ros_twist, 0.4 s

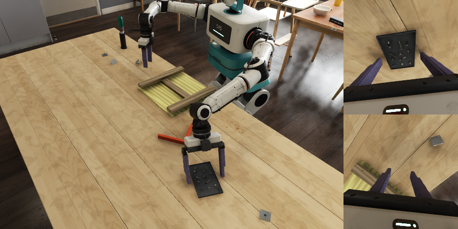R 505 -180 84, 1 0 -100, -67 -74 -1, 62. L 588 632 22, 10 45 -89, -98 21 0, 124. Base. Camera 950 1107 839, -32 -69 -65, -90 43 -1

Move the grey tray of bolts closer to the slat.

right_twist: {linear: {x: 0.000, y: 0.000, z: 0.000}, angular: {x: 0.00, y: 0.00, z: 0.00}}
right_gripper: {position: 0.062}
left_twist: {linear: {x: 0.002, y: 0.000, z: -0.013}, angular: {x: 0.00, y: 0.00, z: 0.00}}
left_gripper: {position: 0.084}
cmd_vel: {linear: {x: 0.000, y: 0.000}, angular: {z: 0.000}}
